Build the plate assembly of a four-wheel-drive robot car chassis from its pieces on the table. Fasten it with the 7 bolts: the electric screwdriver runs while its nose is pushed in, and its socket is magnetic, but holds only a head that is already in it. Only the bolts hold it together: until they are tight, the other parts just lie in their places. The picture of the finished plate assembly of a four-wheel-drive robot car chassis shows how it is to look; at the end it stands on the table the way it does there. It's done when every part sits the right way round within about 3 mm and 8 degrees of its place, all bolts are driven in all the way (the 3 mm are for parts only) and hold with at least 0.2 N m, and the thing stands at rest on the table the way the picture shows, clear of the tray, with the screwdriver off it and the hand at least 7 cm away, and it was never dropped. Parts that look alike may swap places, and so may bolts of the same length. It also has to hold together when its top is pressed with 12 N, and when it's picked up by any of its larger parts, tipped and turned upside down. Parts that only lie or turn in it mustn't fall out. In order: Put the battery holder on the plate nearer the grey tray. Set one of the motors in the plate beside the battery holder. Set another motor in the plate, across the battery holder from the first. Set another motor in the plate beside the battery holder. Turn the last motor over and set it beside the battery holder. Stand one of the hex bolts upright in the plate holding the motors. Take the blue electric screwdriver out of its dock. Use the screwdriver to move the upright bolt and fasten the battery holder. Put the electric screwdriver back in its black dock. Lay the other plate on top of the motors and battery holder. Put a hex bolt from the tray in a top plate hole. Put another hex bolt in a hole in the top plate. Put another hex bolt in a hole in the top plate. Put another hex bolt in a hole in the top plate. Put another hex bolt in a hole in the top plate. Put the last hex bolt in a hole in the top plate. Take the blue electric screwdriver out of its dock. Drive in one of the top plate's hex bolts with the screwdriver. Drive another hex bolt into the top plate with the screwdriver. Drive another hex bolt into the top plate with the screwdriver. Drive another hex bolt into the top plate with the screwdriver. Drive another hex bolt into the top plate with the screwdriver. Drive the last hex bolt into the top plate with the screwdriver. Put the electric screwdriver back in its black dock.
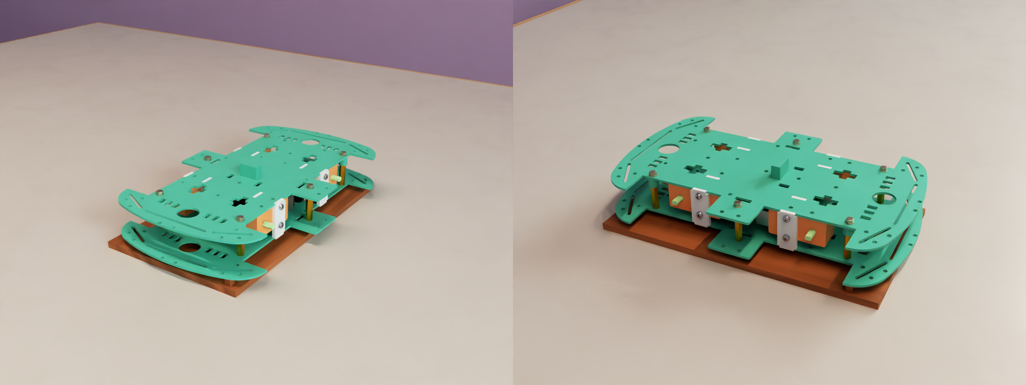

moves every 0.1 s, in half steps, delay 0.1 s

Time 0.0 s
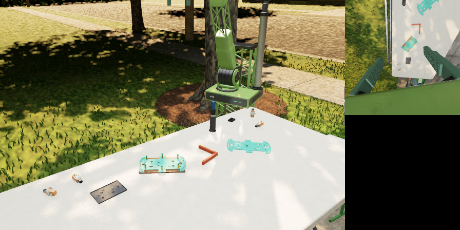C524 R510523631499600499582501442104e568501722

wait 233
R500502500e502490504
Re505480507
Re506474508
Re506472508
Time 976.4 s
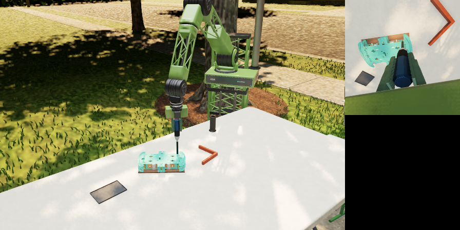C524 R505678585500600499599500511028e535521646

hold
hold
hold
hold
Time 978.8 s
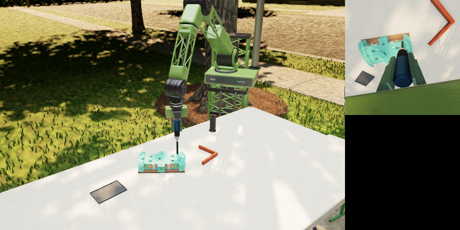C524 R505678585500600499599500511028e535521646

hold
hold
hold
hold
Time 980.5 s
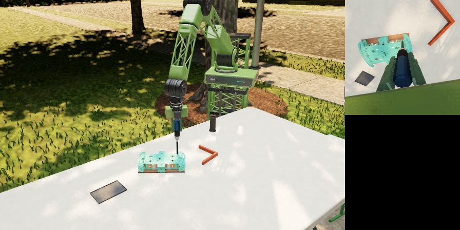C524 R505678585500600499599500511028e535521646

R502500480516502500500
R500500463528502498500
R501502453533500499500
R500504452531500501500
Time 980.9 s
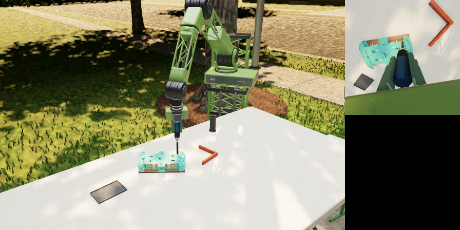C524 R505679580501599516600497509028e537531637

R500510455531500501500
R499514459531498501500
R500510470517498502500
R499498489
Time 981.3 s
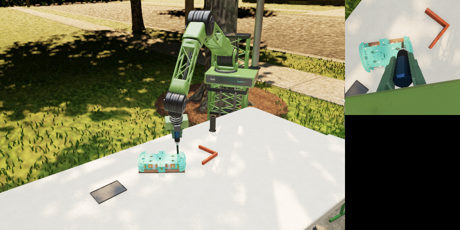C524 R505681572502591541599494509028e538549627

R497492500
R500488500
R501492498
hold
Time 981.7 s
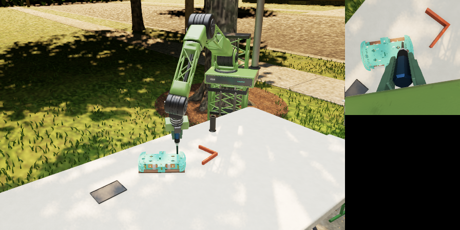C524 R505679571500592540599496509028e539547627

hold
hold
hold
hold
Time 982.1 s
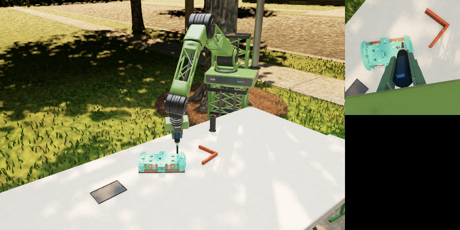C524 R505679571500592540599495509028e539547627

hold
hold
hold
hold
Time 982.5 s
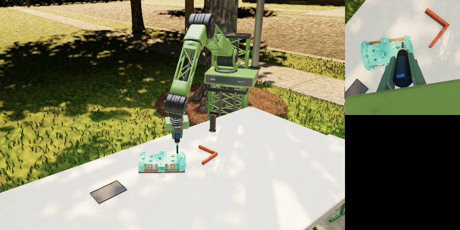C524 R505679571501592540599495509028e539547627

hold
hold
hold
hold
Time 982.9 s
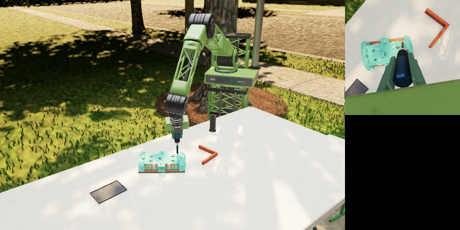C524 R505679571501592540599495509028e539547627

hold
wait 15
R500496497
R500492497497500500500
R499488492489500501500
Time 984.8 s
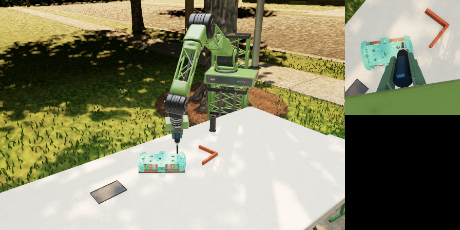C524 R505679571501592540599495509028e539547627

R500484484480500501500
R501484477473500500500
R501486472469500499500
R501484472466502499500
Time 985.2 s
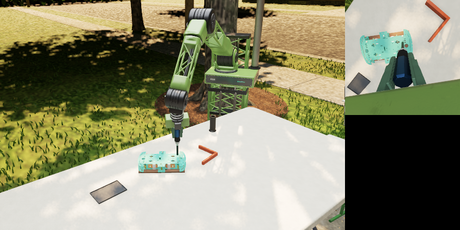C524 R505676567500597524599498510028e539538632

R501486472466502499500
R501488477473500500500
R500492484483500501500
R501494490492500501500
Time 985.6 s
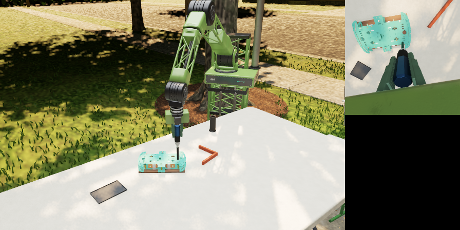C524 R505673561500600503600500510028e539531637

hold
R500498500498500499500
hold
hold
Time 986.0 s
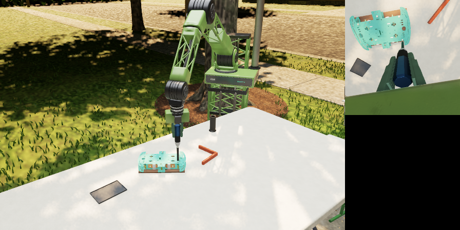C524 R505673560500600500600500510028e539530637

hold
hold
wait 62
R502500501
R500504503
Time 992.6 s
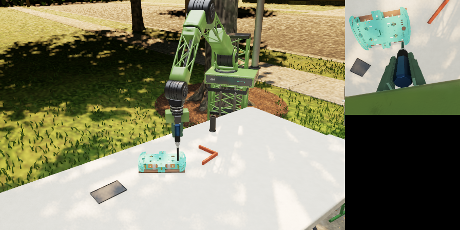C524 R505673561500600500600500510028e539530637

R499508507
R498512511
R499512510
R499508504
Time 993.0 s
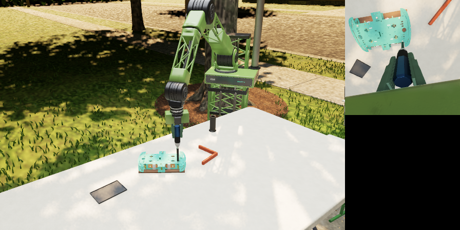C524 R505676562500600500600500510028e538531637

R499506502
hold
R502502501
R500502500
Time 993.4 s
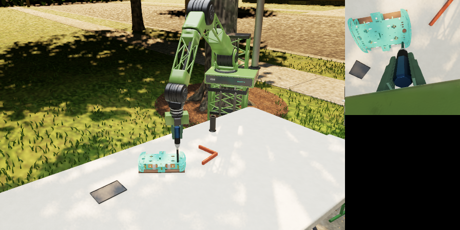C524 R505677563500600500600500510028e538532637

R500504500
R500506500
R500506497
R500506494
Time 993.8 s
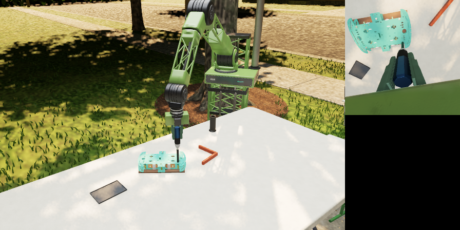C524 R505677563501600501600499510028e538532636

R501508496
hold
R504506498
R503506500
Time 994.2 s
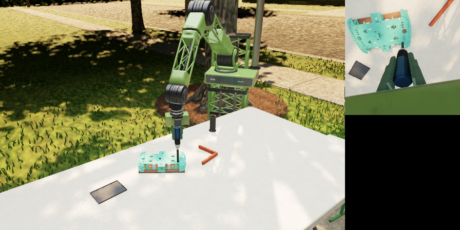C524 R505678562500600501600500510028e538533636

R502506501
R500506503
hold
R499506502
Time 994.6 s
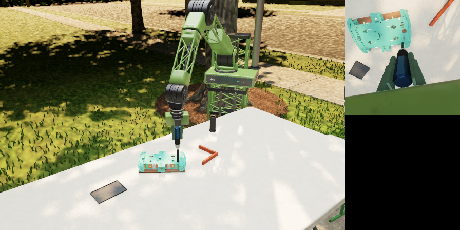C524 R505678563500600500600500510028e538532636

R497508500
R496508499
R497508497
R498508496
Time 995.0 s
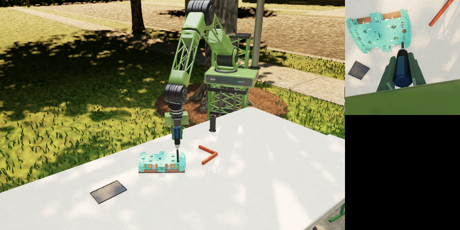C524 R505678563501600501600499510028e537533636

hold
R501508498
hold
R500508500
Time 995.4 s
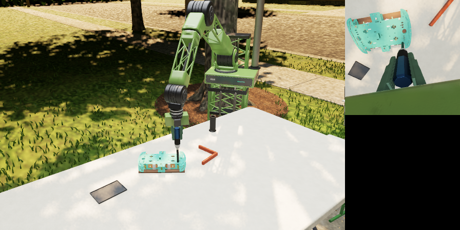C524 R505678562501600501600499510028e538533636

hold
hold
R501510498
hold
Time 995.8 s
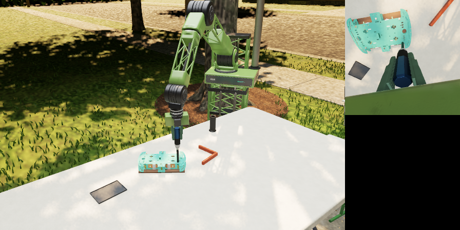C524 R505678563501600501600499510028e538533636

hold
R498510499
R498512499
hold
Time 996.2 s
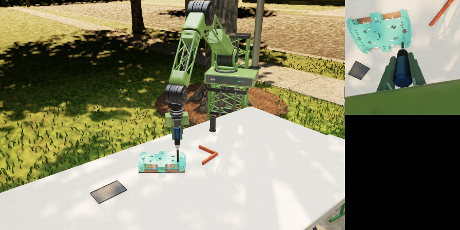C524 R505678562501600501600499510028e538533636

hold
hold
R500514500
hold
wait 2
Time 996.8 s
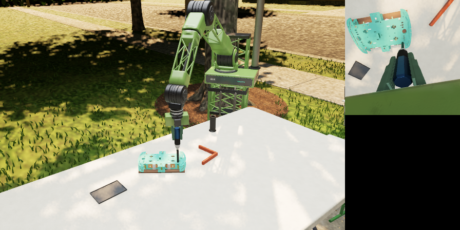C524 R505678563501600501600499510028e538533636

R500516497
hold
hold
R500518500
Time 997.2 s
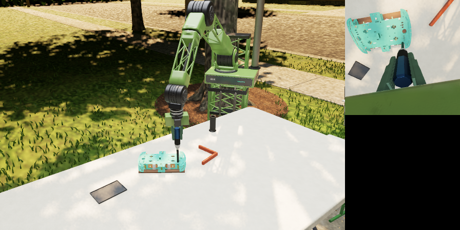C524 R505678562501600501600499510028e538533636

hold
hold
hold
hold
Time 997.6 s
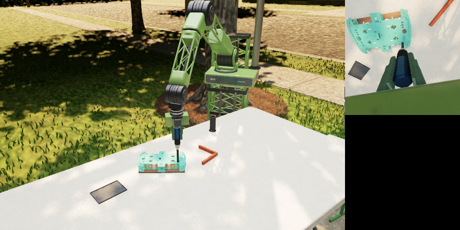C524 R505678562501600501600499510028e538533636

hold
hold
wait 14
R500514500
R500510500
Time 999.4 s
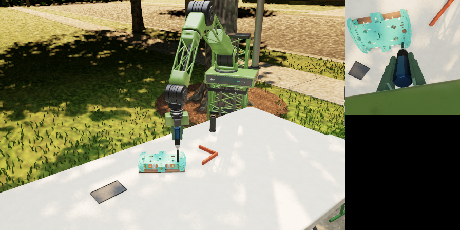C524 R505678562501600501600499510028e538533636

R500506500
R498502499
R497502497
R498506496
